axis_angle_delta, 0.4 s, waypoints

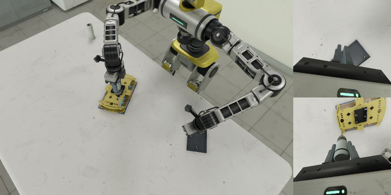R 524 34 989, 0 0 -100, -84 -55 0, 35. L 364 355 829, 1 -42 -91, -98 19 -10, 8. Base. Camera 858 651 1822, -38 -46 -80, -76 65 -1

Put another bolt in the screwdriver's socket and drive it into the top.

right position: 0.0 0.0 0.1; rotation: 0.72 -0.44 -0.54 0.1; gripper: 2.5
left position: 1.1 9.1 -2.0; rotation: 0.94 -0.05 -0.32 24.9; gripper: 0.9
base: 0.0 0.0 0.0
